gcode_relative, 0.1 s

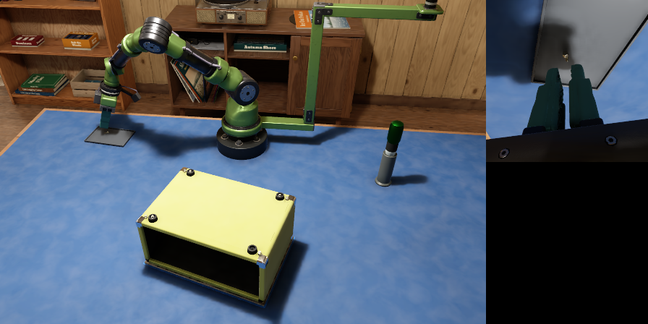R -15 -486 45, 11 -32 -94, 94 33 0, 12. Camera 1140 166 814, -78 -11 -61, -13 99 -1

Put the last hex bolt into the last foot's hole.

G91 G1 X0.2 Y-1.1 Z-6.1 A0.0 B0.0 C0.5 S11.6
